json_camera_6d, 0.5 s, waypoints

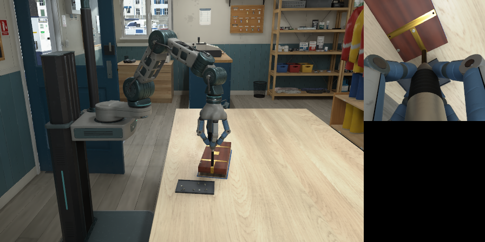R 121 82 1259, -2 97 24, 11 25 -96, 25, tips 0 -27 155, 28 0 156, 0 16 156, -15 0 156. Base. Camera 1374, -1 -95 -30
{"arm": {"position": [0.121, 0.082, 1.259], "rotation": [0.993, -0.004, 0.115, 0.113, 0.245, -0.963], "gripper": 0.025, "thumb": [0.000, -0.027, 0.155], "index": [0.028, 0.000, 0.156], "middle": [0.000, 0.016, 0.156], "ring": [-0.015, 0.000, 0.156]}, "base": [0.000, 0.000, 0.000]}

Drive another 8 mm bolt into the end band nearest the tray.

{"arm": {"position": [0.119, 0.085, 1.261], "rotation": [0.993, -0.004, 0.116, 0.114, 0.242, -0.963], "gripper": 0.010, "thumb": [0.001, 0.000, 0.141], "index": [-0.015, -0.010, 0.126], "middle": [0.009, -0.013, 0.137], "ring": [0.011, -0.011, 0.139]}, "base": [0.000, 0.000, 0.000]}
